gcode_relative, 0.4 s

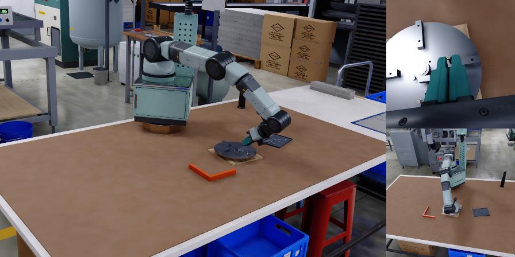R 233 398 56, -59 -46 -67, -62 78 0, 6. Camera 1976 261 739, -94 -5 -35, -8 99 7

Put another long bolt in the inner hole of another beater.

G91 G1 X-0.7 Y-0.3 Z-3.4 A0.0 B0.0 C0.0 S0.2
